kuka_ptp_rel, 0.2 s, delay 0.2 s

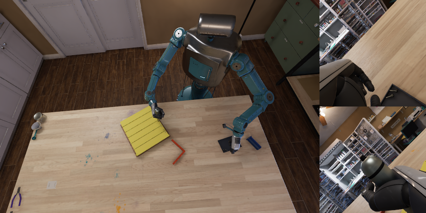R joints 59 11 -38 58 115 -40 10, 647 36 200, -20 98 -2, 98 20 -2, 0, tips 35 64 103, 20 37 69, 6 37 68. L joints 18 61 -9 102 30 -71 55, 510 511 53, 4 3 -100, -81 -59 -5, 3, tips 18 -34 106, 18 -60 108, 7 -43 74. Torso joints 237. Base. Camera 955 301 1157, -32 -32 -89, -62 78 -6

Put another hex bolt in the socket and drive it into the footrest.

R: PTP_REL {A1 -0.01, A2 0.03, A3 -0.02, A4 0.07, A5 -0.01, A6 0.03, A7 0.04}
L: PTP_REL {A1 0.71, A2 -2.18, A3 -1.25, A4 -2.27, A5 -2.15, A6 1.06, A7 0.54}
L: GRIP(3.3)
